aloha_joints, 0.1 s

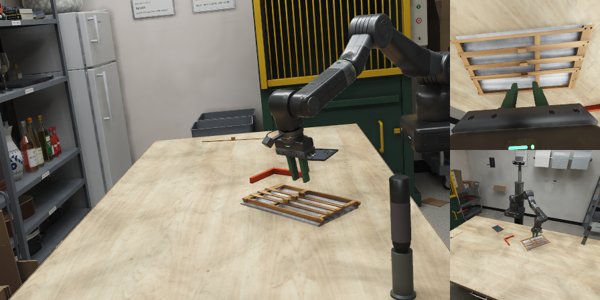R joints -48 74 34 0 81 2, 571 470 844, -12 -12 -99, 71 -70 0, 30. Torso joints 479. Base. Camera 593 1990 1312, 12 -96 -24, -99 -10 -11
[-0.837, 1.290, 0.599, 0.001, 1.415, 0.040, 0.28, 0.479, 0.000, 0.000, 0.000]

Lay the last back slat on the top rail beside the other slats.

[-0.835, 1.285, 0.607, 0.002, 1.410, 0.038, 0.28, 0.479, 0.000, -0.010, 0.000]
